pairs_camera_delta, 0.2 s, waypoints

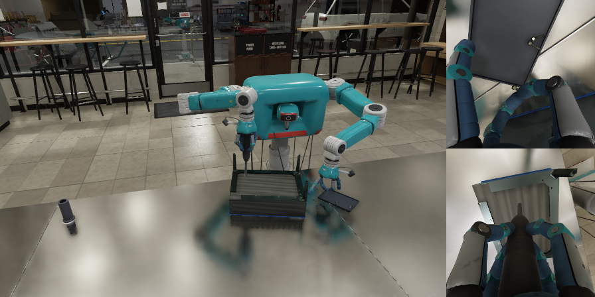R 97 -4 1205, 3 89 45, 87 -25 43, 25, tips 0 -19 122, 18 0 122, 0 19 122, -19 0 122. L 450 184 1276, -4 92 40, 34 39 -86, 0, tips 0 5 111, 75 0 122, 0 -5 110, -83 0 119. Base. Camera 793, -3 -89 -45

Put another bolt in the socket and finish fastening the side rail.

R: position x=+0 y=-1 z=+0 grip=-14 thumb thumb_x=+0 thumb_y=+24 thumb_z=-15 index index_x=-34 index_y=+2 index_z=-25 middle middle_x=-1 middle_y=-37 middle_z=-30 ring ring_x=+34 ring_y=+2 ring_z=-24 | L: position x=-1 y=-9 z=-3 rotation rx=-3.0 ry=+12.7 rz=+10.5 thumb thumb_x=+0 thumb_y=-3 thumb_z=-3 index index_x=+0 index_y=+0 index_z=+0 middle middle_x=+0 middle_y=+6 middle_z=-5 ring ring_x=-2 ring_y=+0 ring_z=-1 | base forward=+0 left=+0 turn_left=+0.0
